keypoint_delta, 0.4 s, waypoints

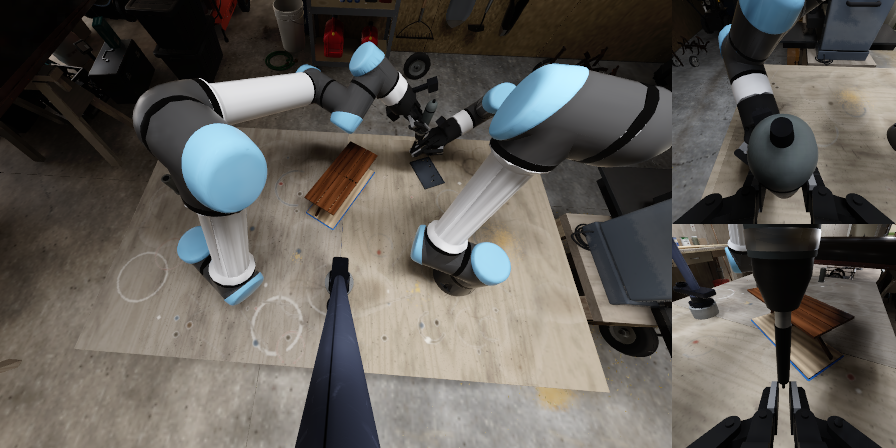R 306 683 575, -83 46 -32, -36 0 93, 10. L 274 539 565, 74 68 1, 0 1 -100, 31. Camera 839, 0 93 37, 100 0 0

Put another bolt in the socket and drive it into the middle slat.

R515492506 L491488499499500517500501476
